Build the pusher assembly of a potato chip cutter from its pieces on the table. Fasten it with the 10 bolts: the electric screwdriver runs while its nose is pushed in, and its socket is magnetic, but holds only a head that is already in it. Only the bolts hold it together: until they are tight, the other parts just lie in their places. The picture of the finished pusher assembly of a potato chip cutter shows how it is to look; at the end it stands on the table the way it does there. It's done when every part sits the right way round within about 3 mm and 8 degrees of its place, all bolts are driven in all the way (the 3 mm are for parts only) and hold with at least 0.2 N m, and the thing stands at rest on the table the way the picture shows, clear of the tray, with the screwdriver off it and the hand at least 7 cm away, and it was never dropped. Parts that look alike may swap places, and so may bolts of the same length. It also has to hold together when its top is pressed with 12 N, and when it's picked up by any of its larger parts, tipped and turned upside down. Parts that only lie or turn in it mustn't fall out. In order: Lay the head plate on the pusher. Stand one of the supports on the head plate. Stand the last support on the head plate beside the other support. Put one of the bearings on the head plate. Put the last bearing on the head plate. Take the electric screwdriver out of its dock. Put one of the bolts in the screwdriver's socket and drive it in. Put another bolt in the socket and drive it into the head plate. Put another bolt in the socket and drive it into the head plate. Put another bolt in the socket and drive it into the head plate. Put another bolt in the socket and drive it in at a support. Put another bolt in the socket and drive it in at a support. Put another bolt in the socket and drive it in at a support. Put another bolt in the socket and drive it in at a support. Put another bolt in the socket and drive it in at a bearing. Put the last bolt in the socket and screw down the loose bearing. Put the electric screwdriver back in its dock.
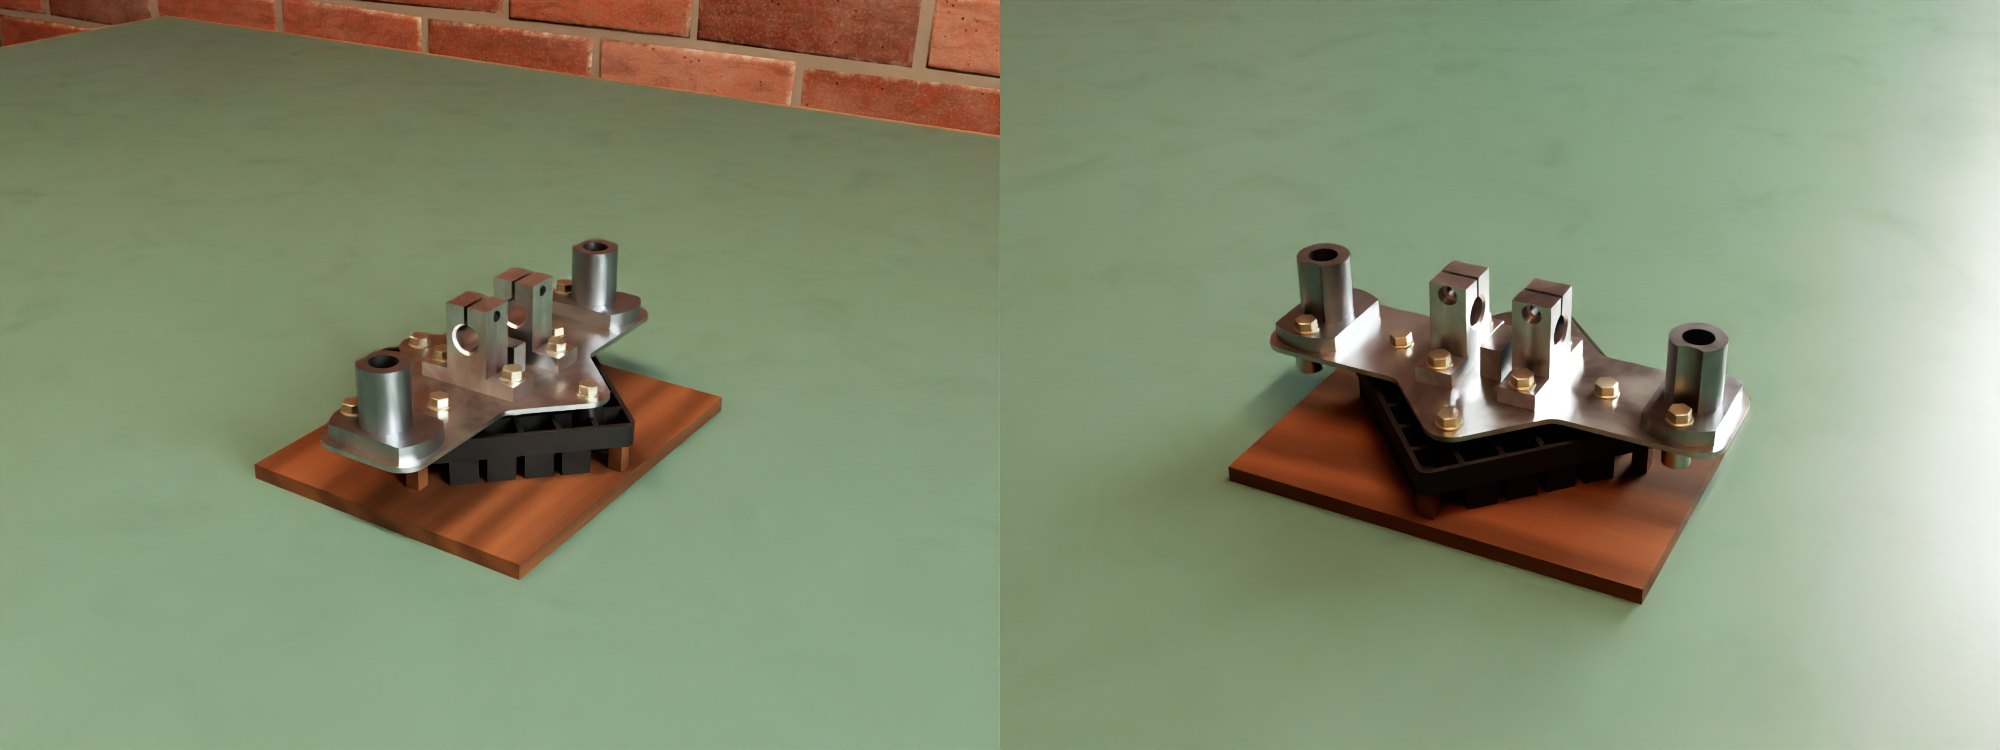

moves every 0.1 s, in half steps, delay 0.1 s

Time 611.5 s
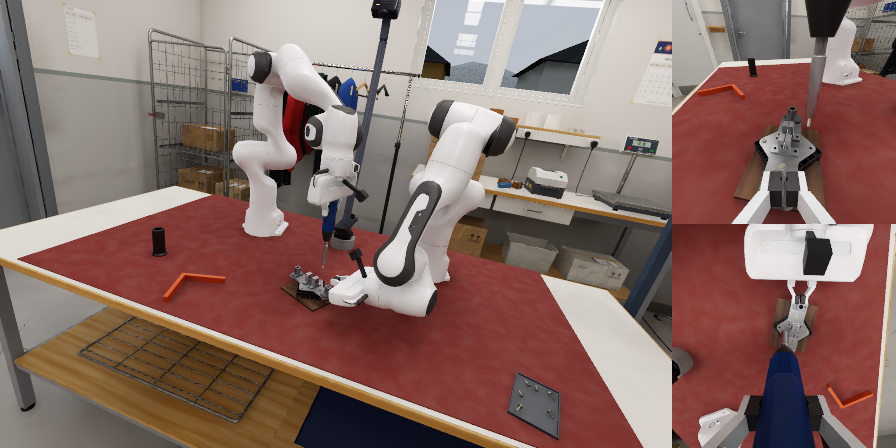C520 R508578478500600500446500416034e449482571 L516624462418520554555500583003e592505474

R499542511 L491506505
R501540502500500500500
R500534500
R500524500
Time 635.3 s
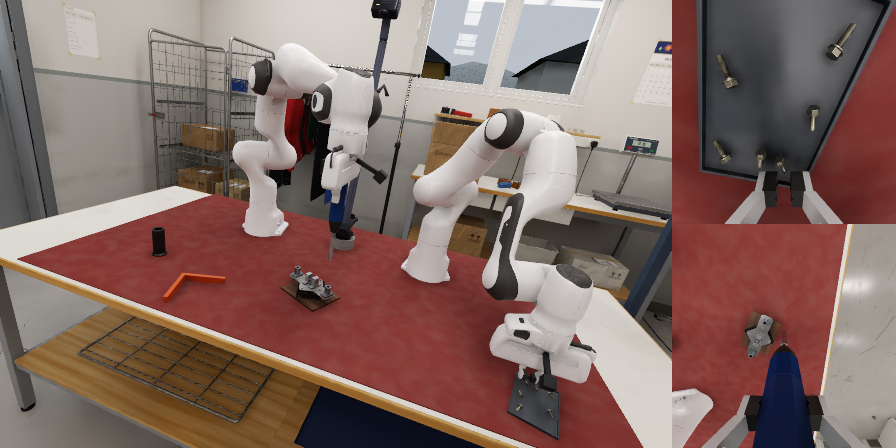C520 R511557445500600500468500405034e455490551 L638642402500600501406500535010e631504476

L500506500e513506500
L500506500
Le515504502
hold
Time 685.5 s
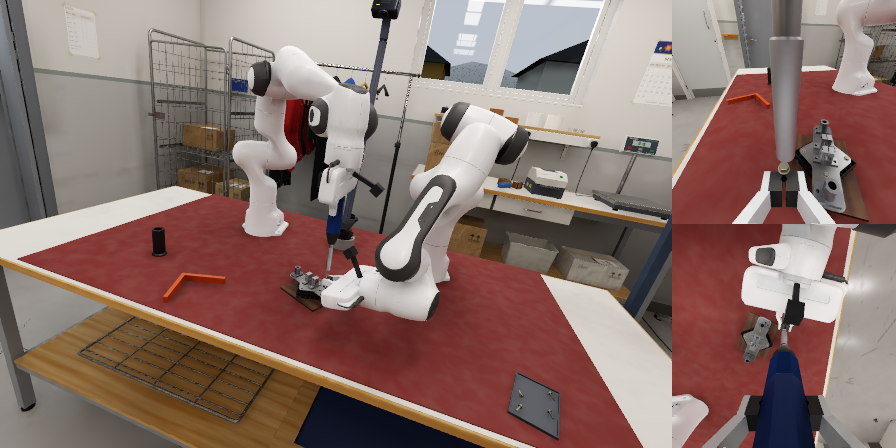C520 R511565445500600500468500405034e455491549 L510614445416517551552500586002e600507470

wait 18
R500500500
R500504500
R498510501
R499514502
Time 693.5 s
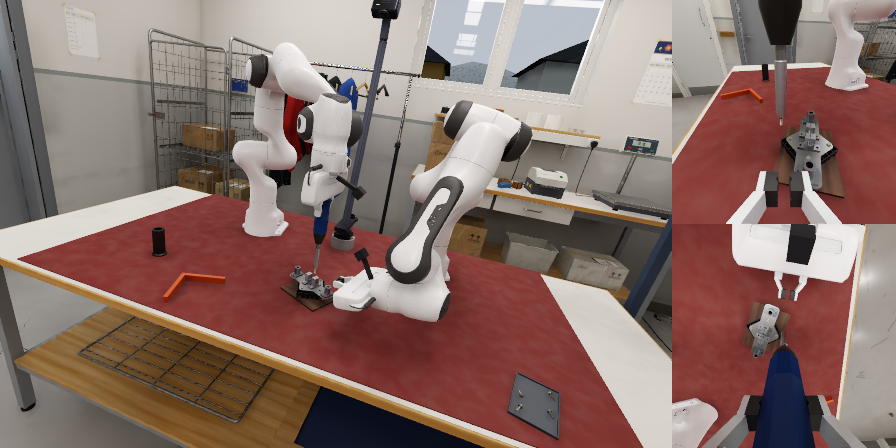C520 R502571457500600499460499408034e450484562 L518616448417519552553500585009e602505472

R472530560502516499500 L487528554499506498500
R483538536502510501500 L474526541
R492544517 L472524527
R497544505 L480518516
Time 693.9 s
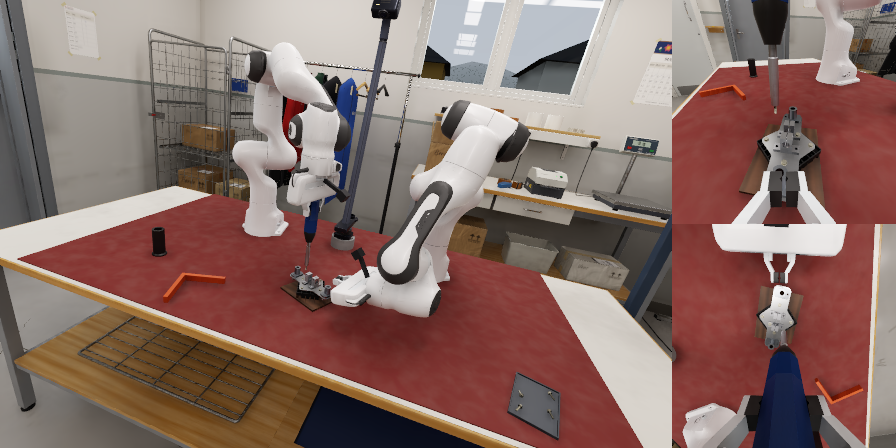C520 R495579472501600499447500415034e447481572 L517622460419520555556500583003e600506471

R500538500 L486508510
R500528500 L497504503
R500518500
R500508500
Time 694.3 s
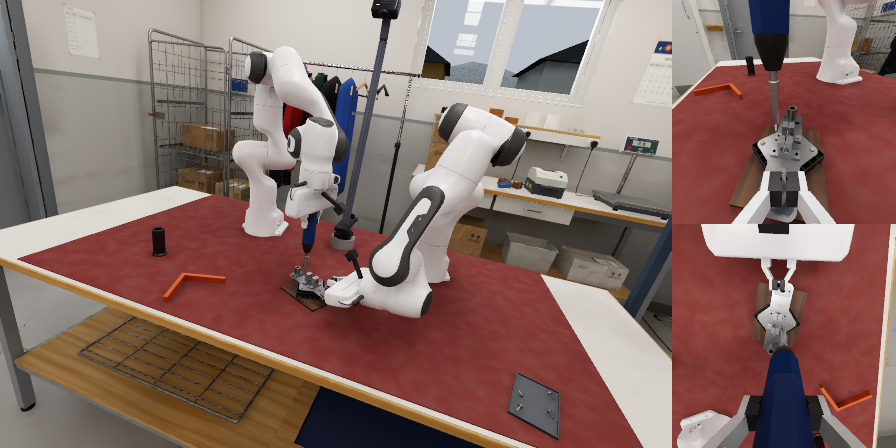C520 R495587472500600500447500415034e448482568 L514625463419520555556500583003e598508470

hold
R500498500
L498500501
hold
hold
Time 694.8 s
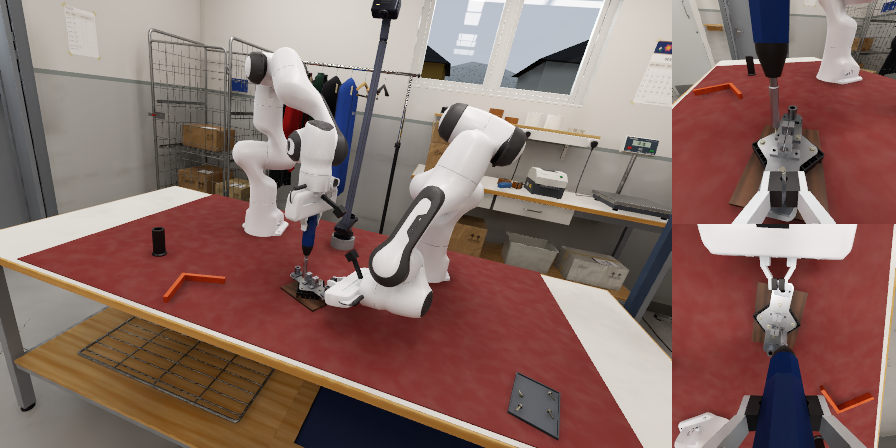C520 R495589473500600500447500415034e448483567 L514625463419521555556500583003e598508470

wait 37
L500502500
R502498501
R503500503 L500504500
R504502505 L500506500
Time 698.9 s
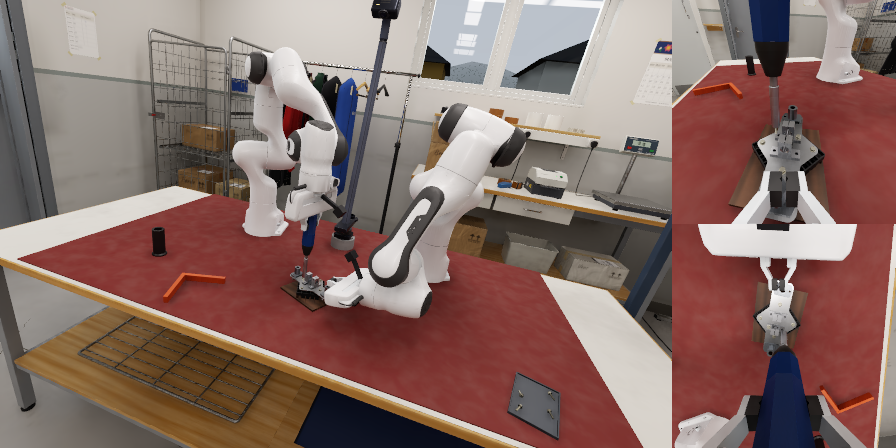C520 R495589473500600500447500415034e448483567 L514625463419521555556500583003e598508469

R501506504 L500506500
R501506502 L500504500
R501506502 L500504500
R501506502 L501504502
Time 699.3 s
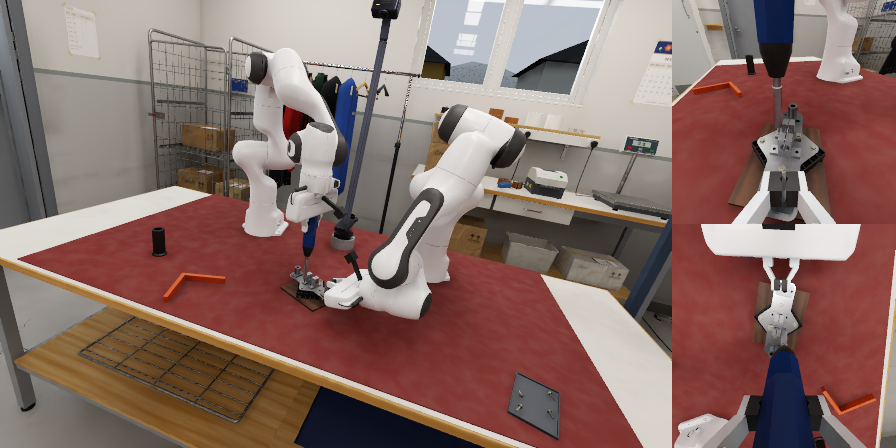C520 R495590473500600500447500415034e448483567 L514626463419521555556500583003e598509469

L502504499
R500506500
hold
L500504500
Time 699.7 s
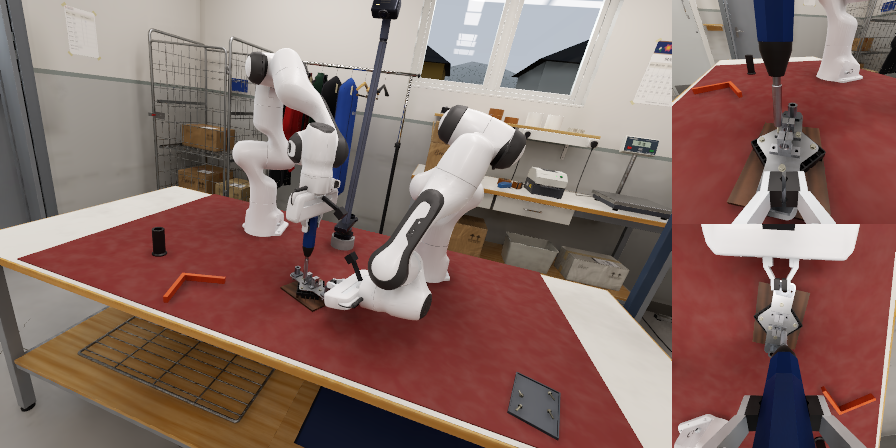C520 R495590473500600500447500415034e448483567 L514627463419520555556500583003e598509468

hold
hold
hold
hold
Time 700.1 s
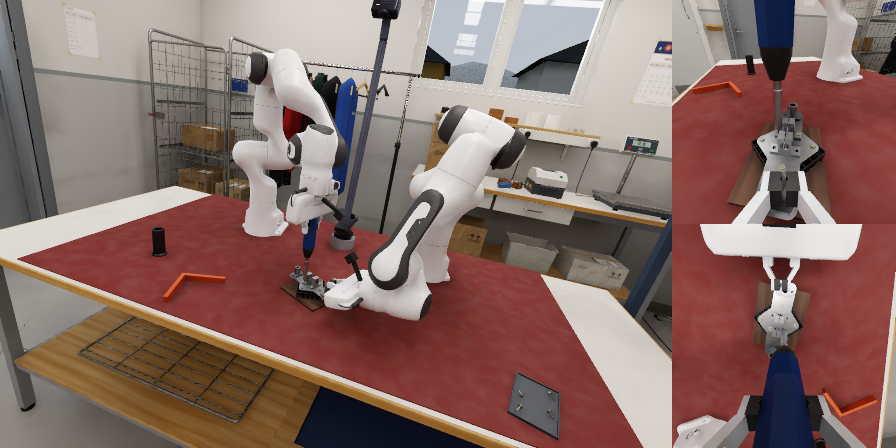C520 R495591473500600500447500415034e448483567 L514627463419520555556500583003e598509468

hold
hold
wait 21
R500500500
R500502500
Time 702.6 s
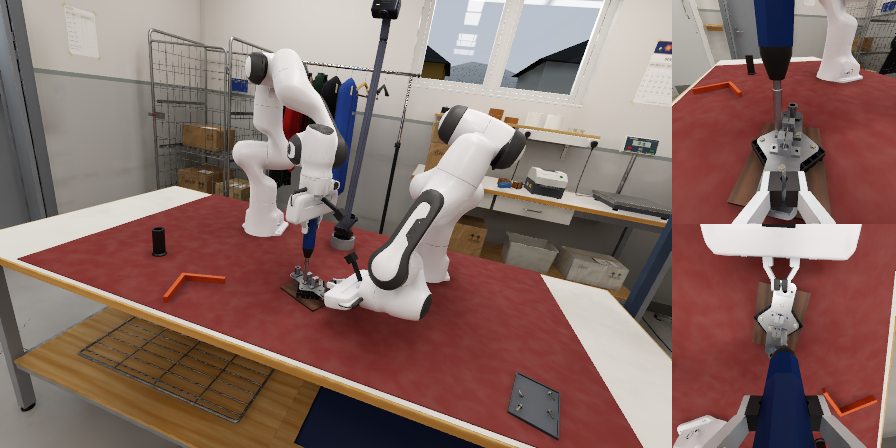C520 R495591473500600500447500415034e448483567 L514627463419520555556500583003e598509468

R501506502
R501508502
R501508502
R500510500
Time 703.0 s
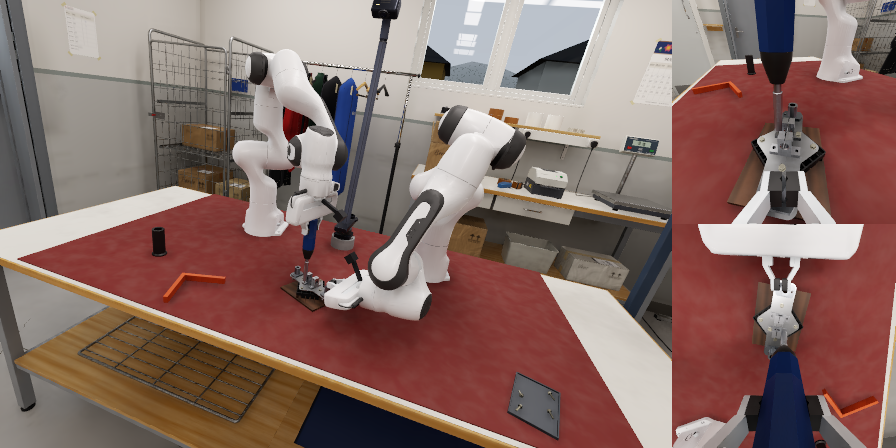C520 R495592474500600499447500416034e449483566 L514627463419520555556500583003e598509468

hold
R500508500
R498508501
hold
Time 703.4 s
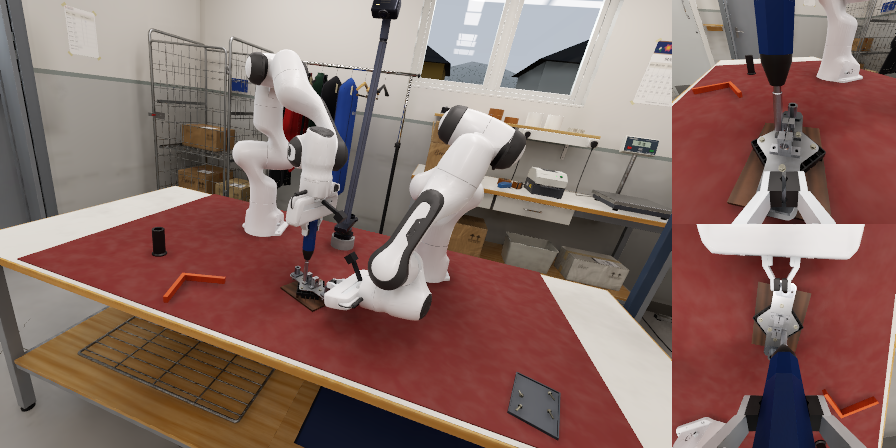C520 R495593473500600500447500415034e449483566 L514627463419520555556500583003e598509468

R498508501
hold
R501510502
hold
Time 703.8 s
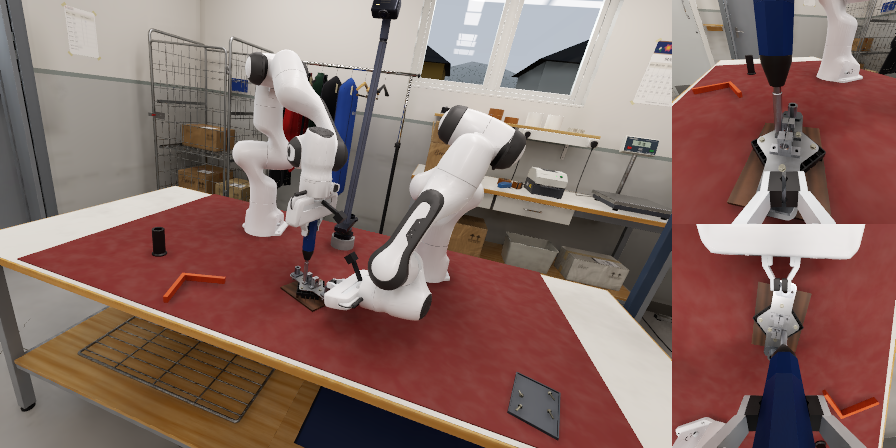C520 R495593473500600500447500415034e449483565 L514627463419520555556500583003e598509468

hold
R498508501
hold
R498510501
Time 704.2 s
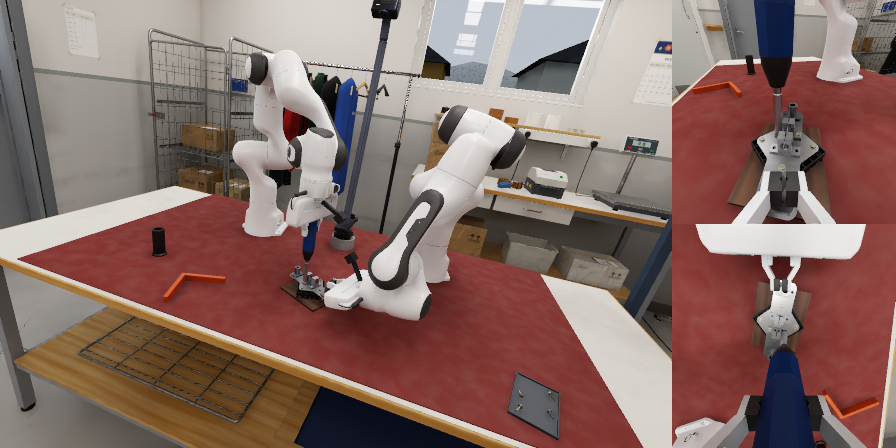C520 R495593473500600500447500415034e449483565 L514627463419520555556500583003e598509468

hold
hold
hold
hold
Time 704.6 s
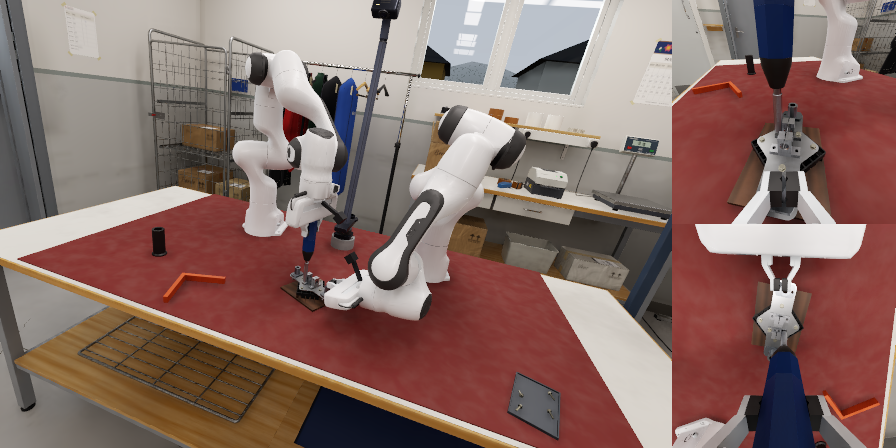C520 R495594473500600500447500415034e449483565 L514627463419520555556500583003e598509468

R499510502
hold
R498510501
R498510501
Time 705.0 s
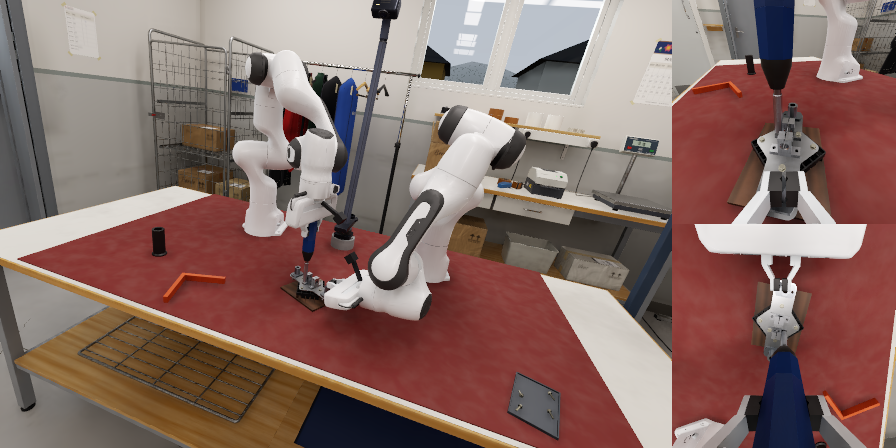C520 R495594473500600500447500415034e449483565 L514627463419520555556500583003e598509468

hold
R499510502
hold
hold
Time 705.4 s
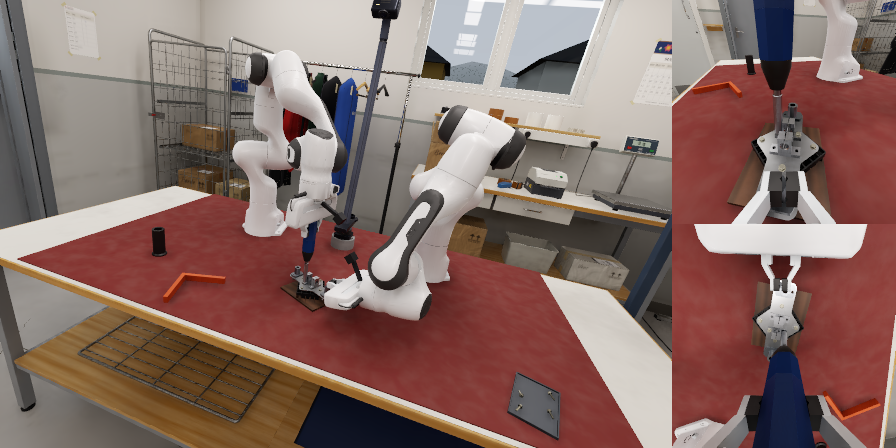C520 R495594473500600500447500415034e449483565 L514627463419520555556500583003e598509468

R500510500
hold
R499510502
hold
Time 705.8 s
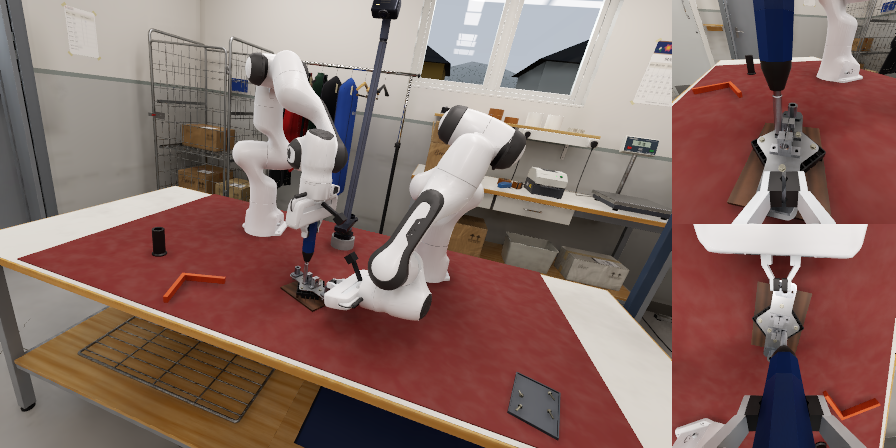C520 R495594473500600500447500415034e449483565 L514627463419520555556500583003e598509468

hold
hold
hold
hold
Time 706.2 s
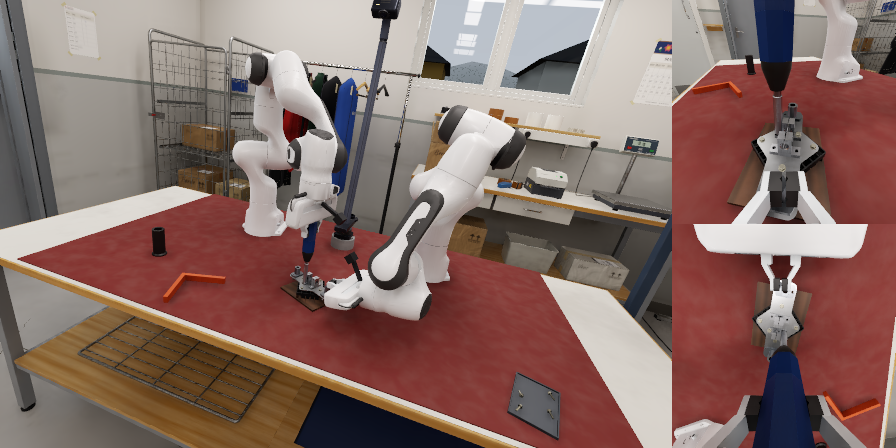C520 R495594473500600500447500415034e449483565 L514627463419520555556500583003e598509468

hold
hold
hold
hold
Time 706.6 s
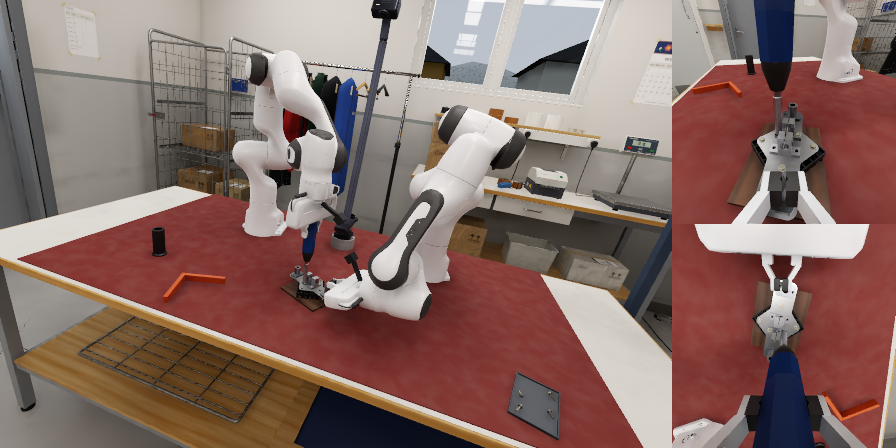C520 R495594473500600500447500415034e449483565 L514627463419520555556500583003e598509468

R498508501500502500500
hold
hold
hold
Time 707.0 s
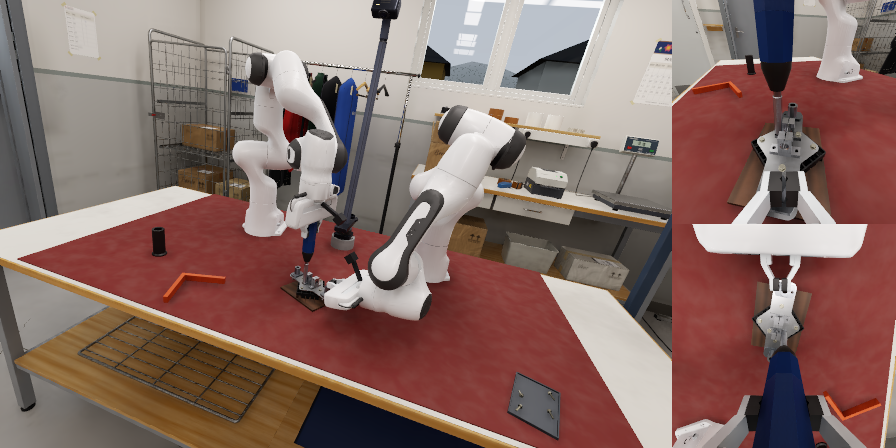C520 R495594473500600500446500416034e449483565 L514627463419520555556500583003e598509468

hold
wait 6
R499506502
R498502501
R498494501
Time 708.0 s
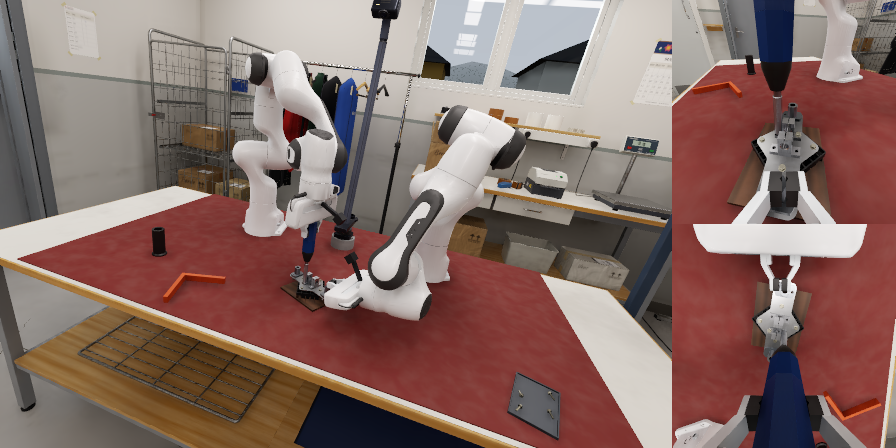C520 R495594473500600500446500416034e449483565 L514627463419520555556500583003e598509468

R500484500
R500468500
R501444498
R505430488500498500500 L500502500
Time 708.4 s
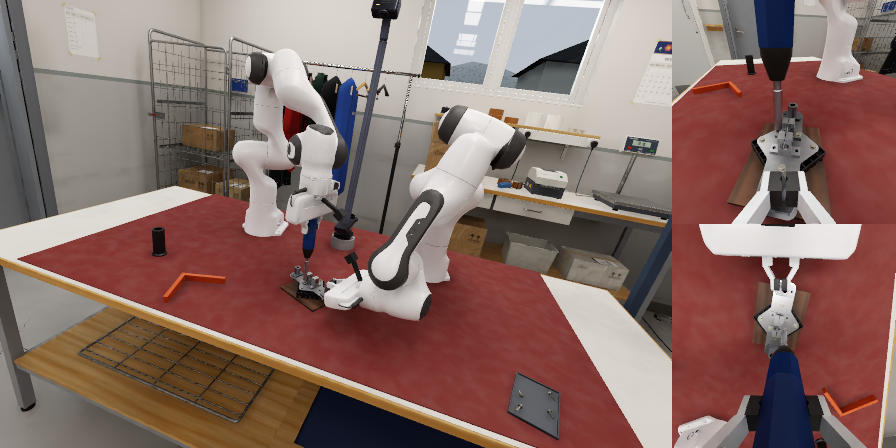C520 R495590473500600500446500416034e448483567 L514627463419520555556500583003e598509468

R512428476500496500500 L500498500
R521430458500492500500 L505488496
R533436440500488500500 L514478490
R539438428500484500500 L529470477496500499500
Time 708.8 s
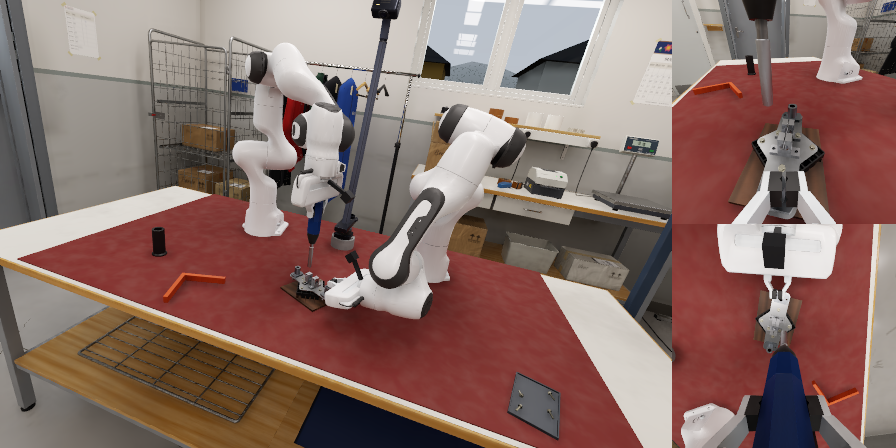C520 R499575467500600500450500413034e448482569 L515625462419521555556500583003e598509469

R543438425500482500500 L542466465491500498500
R542438429500482500500 L552470449482504497500
R536442437500482500500 L555480438470508496500
R529452450498486499500 L563490429456512492512
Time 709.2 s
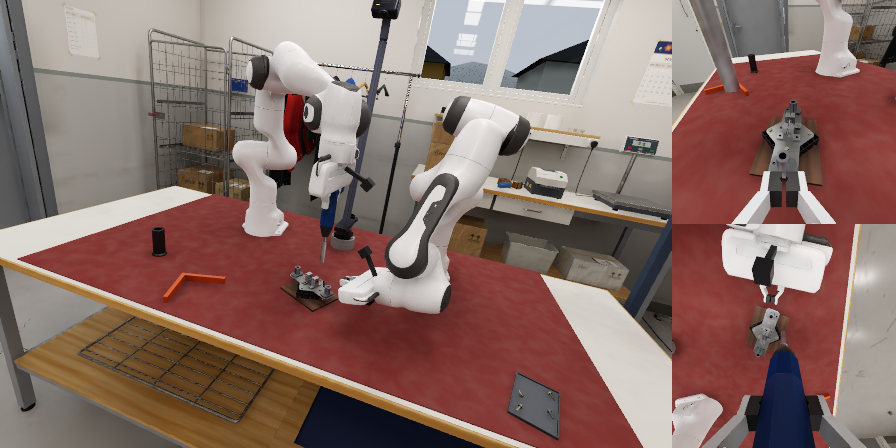C520 R507563452500600501462501408034e452486557 L524619454420527554557507582003e602502474

R520466463498490499500 L572498427447516489500
R512482478 L579502429442520488500
R504494491500498500500 L583504434442524486500
L586504439443528483500
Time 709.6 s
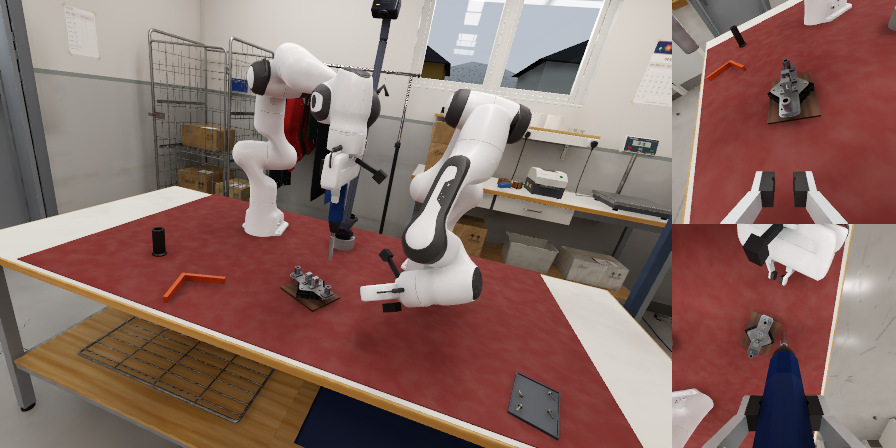C520 R511557446500600501468500405034e454490550 L538618441428550549566528569015e604496481

L590504444444532481500
L590506444447534482500
R500496500 L586508439449538484500
L586514437454540486500
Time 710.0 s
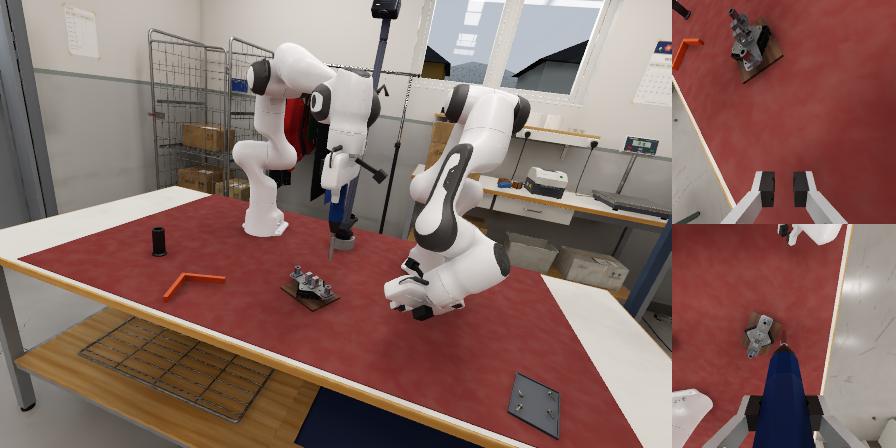C520 R511557445500600500468500405034e454490550 L559619427447577536584542533015e605492487

L587518435459540487500
L585522433466540489500
L582520432468542489500
L581520435469544488500
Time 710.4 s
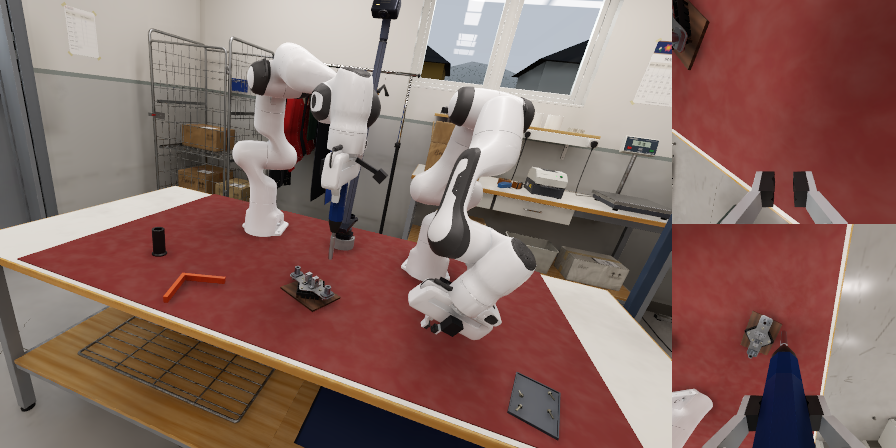C520 R511557445500600500468500405034e454490550 L577623414463590525592539494015e607493485

L581520435469544488500
L583522434471544488500
L584524430475546486500
L581522428477546484500
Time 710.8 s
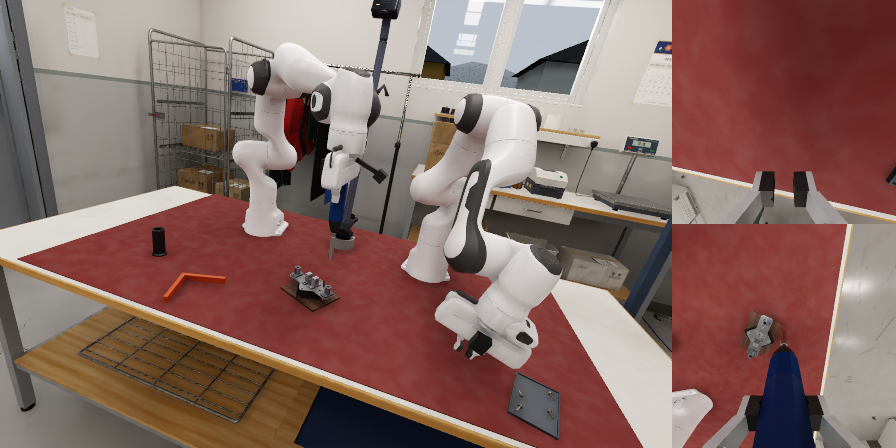C520 R511557445500600500468500405034e454490550 L593626402476596516588528461015e610497480

L578522431478546483500
L575520436478544483500
L571522444483540484500
L557516454488532487500
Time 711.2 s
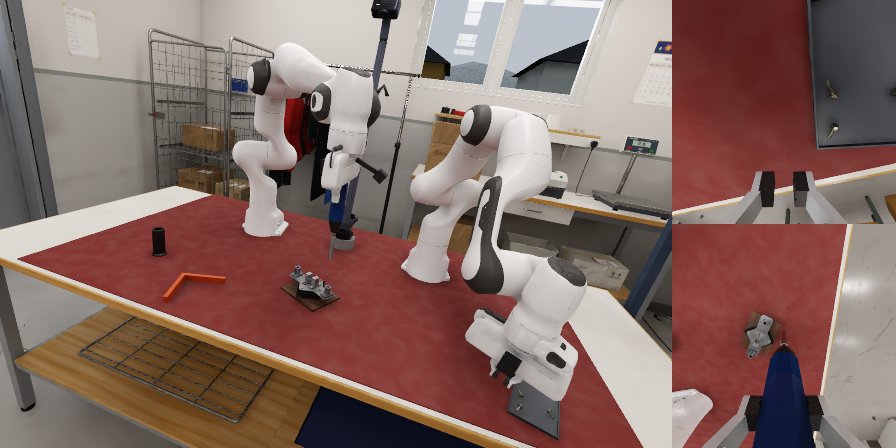C520 R511557445500600500468500405034e454490550 L612631386493600505568509428015e614503473

L540512467491522490500
L523506481494512493500
hold
L499502498
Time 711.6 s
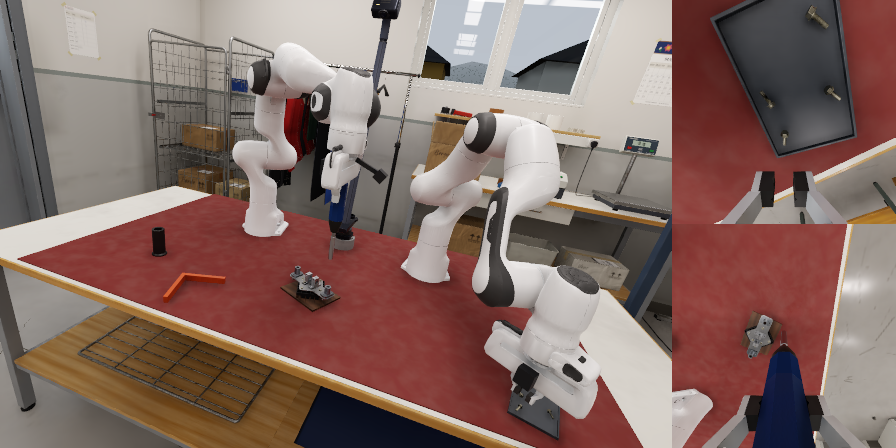C520 R511557445500600500468500405034e454490550 L620633380499600501558501418015e616507470

hold
hold
hold
L500500500500502500500
hold
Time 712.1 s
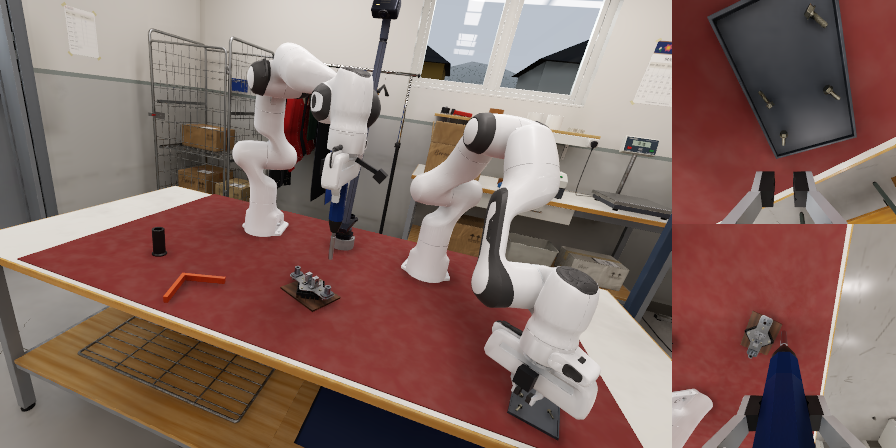C520 R511557445500600500468500405034e454490550 L620633380500600501558501418015e615507469

hold
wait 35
L500500500500500500497
L503506503
L508516506
